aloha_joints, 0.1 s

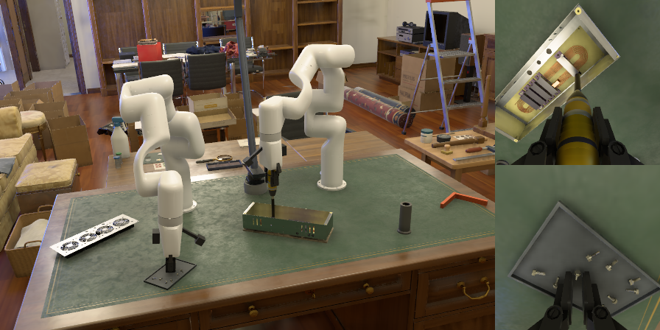R joints -31 21 22 128 -25 34 -75, 523 -414 30, -1 -10 -99, 100 -8 0, 11. L joints 31 -6 22 131 3 55 -27, 311 -12 184, 0 0 -100, -98 -19 0, 33. Camera 1867 -446 856, -91 20 -36, 23 97 -5
[0.539, -0.106, 0.390, 2.284, 0.047, 0.957, -0.476, 0.37, -0.538, 0.371, 0.382, 2.233, -0.436, 0.596, -1.301, 0.12]

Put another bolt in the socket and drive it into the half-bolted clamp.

[0.539, -0.110, 0.388, 2.284, 0.051, 0.964, -0.480, 0.00, -0.538, 0.374, 0.379, 2.232, -0.439, 0.594, -1.302, 0.12]
